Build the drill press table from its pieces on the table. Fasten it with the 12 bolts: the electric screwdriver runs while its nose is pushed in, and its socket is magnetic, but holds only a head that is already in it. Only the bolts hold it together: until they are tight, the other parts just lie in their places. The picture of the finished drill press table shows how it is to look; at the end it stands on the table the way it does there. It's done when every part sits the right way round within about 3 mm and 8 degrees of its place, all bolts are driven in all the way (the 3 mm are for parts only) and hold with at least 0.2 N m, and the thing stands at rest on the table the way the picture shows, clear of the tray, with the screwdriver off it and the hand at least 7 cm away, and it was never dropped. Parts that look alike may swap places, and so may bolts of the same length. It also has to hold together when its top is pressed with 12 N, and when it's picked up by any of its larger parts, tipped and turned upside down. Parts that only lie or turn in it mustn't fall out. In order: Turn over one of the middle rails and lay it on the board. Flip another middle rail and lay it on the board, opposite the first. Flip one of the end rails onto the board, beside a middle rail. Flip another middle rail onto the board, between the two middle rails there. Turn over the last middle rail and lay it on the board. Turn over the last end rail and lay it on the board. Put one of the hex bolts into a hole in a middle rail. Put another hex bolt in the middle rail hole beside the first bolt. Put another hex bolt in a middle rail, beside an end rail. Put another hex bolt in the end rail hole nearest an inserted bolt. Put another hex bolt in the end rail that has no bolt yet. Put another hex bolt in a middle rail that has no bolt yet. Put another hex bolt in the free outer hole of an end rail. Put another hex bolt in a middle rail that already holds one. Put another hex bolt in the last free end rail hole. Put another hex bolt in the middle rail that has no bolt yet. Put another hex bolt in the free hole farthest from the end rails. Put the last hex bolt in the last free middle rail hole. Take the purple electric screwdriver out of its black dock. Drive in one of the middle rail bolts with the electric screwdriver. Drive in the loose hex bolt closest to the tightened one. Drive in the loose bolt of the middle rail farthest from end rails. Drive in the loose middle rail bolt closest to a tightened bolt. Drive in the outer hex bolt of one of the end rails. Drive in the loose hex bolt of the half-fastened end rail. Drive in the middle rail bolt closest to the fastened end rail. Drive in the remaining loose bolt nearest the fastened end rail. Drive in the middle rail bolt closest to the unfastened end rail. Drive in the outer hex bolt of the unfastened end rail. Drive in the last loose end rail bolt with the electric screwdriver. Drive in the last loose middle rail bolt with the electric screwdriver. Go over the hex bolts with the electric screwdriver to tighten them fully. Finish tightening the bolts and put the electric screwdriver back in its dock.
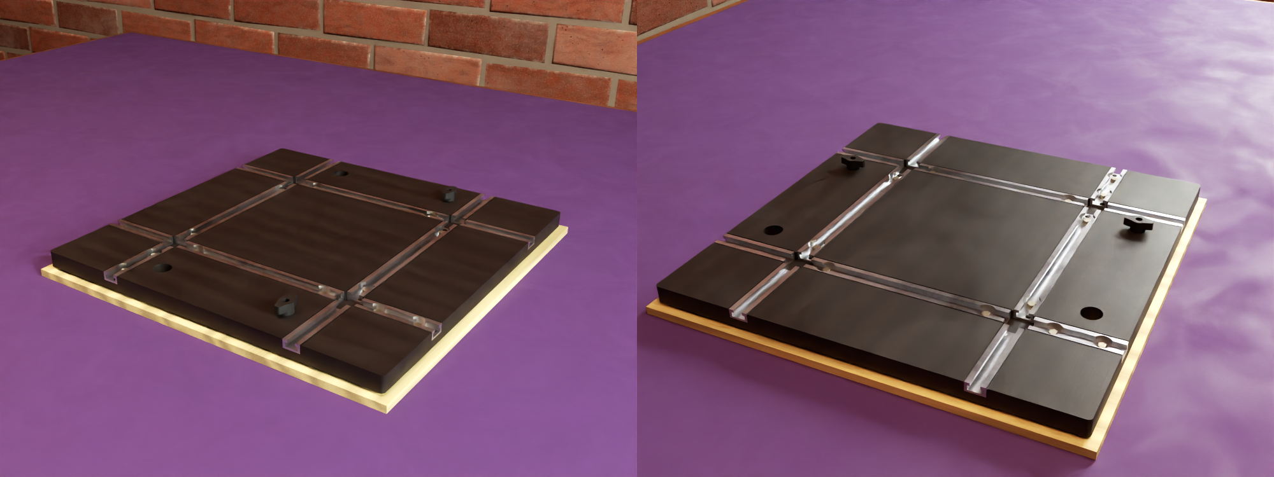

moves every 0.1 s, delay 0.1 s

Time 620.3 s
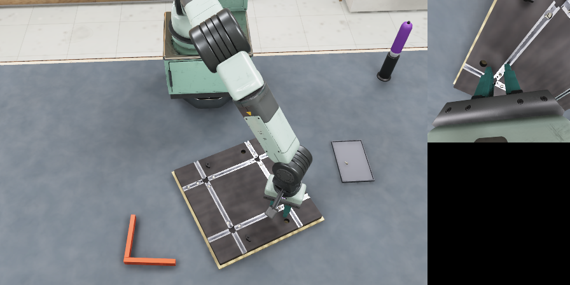C554 R543759385500600500405500532025e501638420

R510489516499491500500
R517492525498487501500
R522495532497485501500
R528497536498484500500
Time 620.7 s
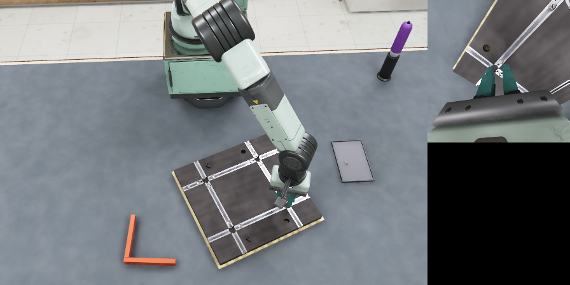C554 R549755394499600497401500517020e507632424

R532497536498484500500
R536498535498485500500
R538500532498485500500
R540501527498485500500
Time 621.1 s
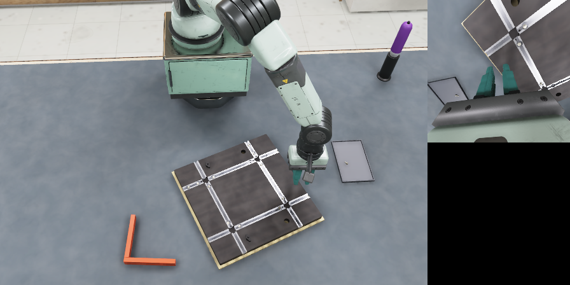C554 R563754409501600494400500494020e520629430

R544501525498485500500
R545502520498485499500
R546503517497484499500
R545504514497484499500
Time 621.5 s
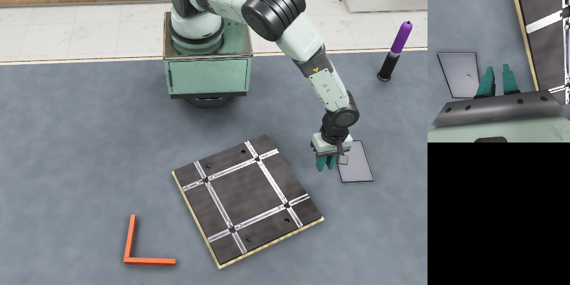C554 R583754419503600491404500470020e533633435

R541505510498485499500
R532507506498487499500
R521510504498489499500
R510511501499494499500
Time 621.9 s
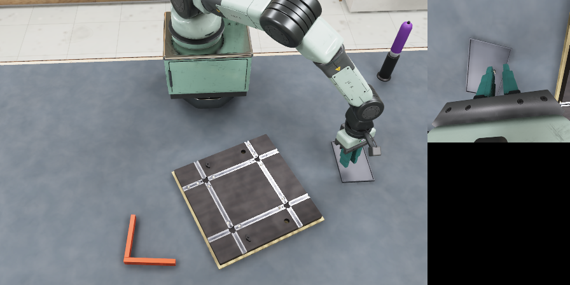C554 R598757423506599488413499451020e540640437

R503509500500498499500
R500505499
R500502500
hold
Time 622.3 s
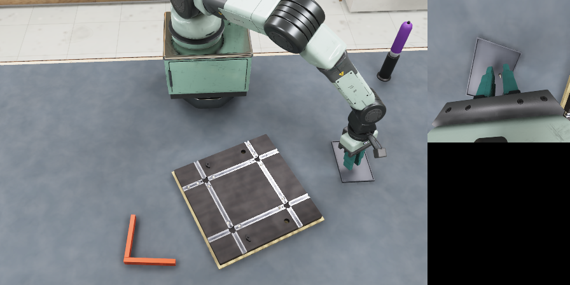C554 R600760423507599488415500447020e541642436

hold
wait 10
R500500500500500500490
R500501500500501500500
R500502500500503500500
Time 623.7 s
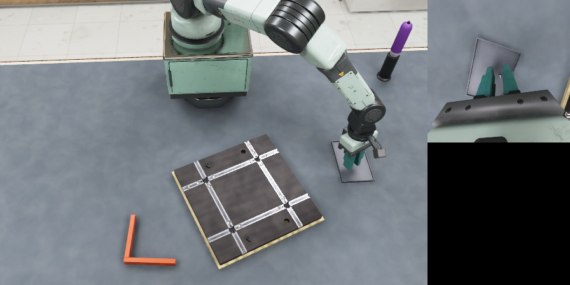C554 R600761423507599488415500448010e541642437

R500504500
R499505500500501500500
R500505501
R501505501
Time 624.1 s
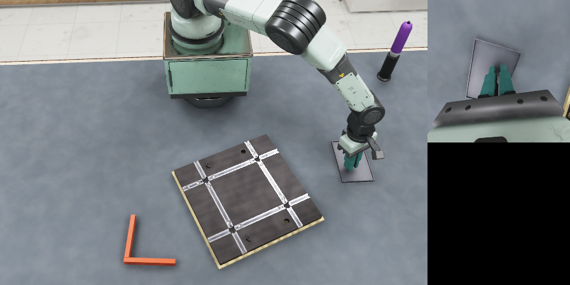C554 R600763423507599488413500450010e542644437

R501504500
R500503500
hold
hold
